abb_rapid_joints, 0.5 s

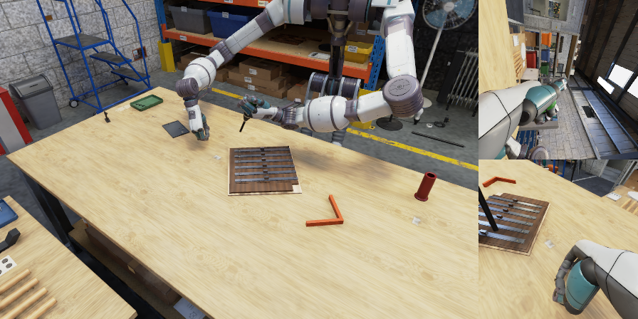R joints 23 55 -13 96 71 -73 -1, 557 -437 39, -38 18 -91, 89 31 -32, 0, tips 24 49 133, 28 65 136, 9 54 84. L joints 81 20 -112 103 -79 -62 -103, 562 -235 315, -3 -78 62, -98 15 13, 0, tips 85 -117 98, 31 -61 103, 7 -56 95. Torso joints 521. Base. Camera 1591 313 844, -70 -39 -60, -47 88 -3
T_ROB_R: MoveAbsJ [23.1,54.7,-12.6,96.4,71.0,-72.6,-1.4], vmax, fine, tool0;
T_ROB_R: g_MoveTo 0.0;
T_ROB_R: Set_thumb [23.9,49.4,133.4];
T_ROB_R: Set_index [27.8,64.8,135.5];
T_ROB_R: Set_middle [9.0,54.2,83.8];
T_ROB_L: MoveAbsJ [81.4,20.2,-112.5,102.9,-79.2,-62.4,-102.8], vmax, fine, tool0;
T_ROB_L: g_MoveTo 0.0;
T_ROB_L: Set_thumb [84.7,-117.1,97.9];
T_ROB_L: Set_index [31.5,-60.9,103.4];
T_ROB_L: Set_middle [6.8,-56.0,95.4];
Set_torso [521.2];
Set_base [0.0,0.0,0.0];

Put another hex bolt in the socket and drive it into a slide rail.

T_ROB_R: MoveAbsJ [28.6,55.5,-15.4,90.3,71.7,-81.9,4.3], vmax, fine, tool0;
T_ROB_R: g_MoveTo 0.5;
T_ROB_R: Set_thumb [24.3,51.9,131.7];
T_ROB_R: Set_index [28.7,62.9,134.4];
T_ROB_R: Set_middle [8.9,54.2,84.3];
T_ROB_L: MoveAbsJ [74.3,15.1,-107.0,97.9,-75.8,-70.7,-100.3], vmax, fine, tool0;
T_ROB_L: Set_thumb [82.6,-117.8,98.4];
T_ROB_L: Set_index [31.5,-60.6,100.8];
T_ROB_L: Set_middle [6.9,-56.8,92.3];
Set_base [-0.1,0.0,0.0];
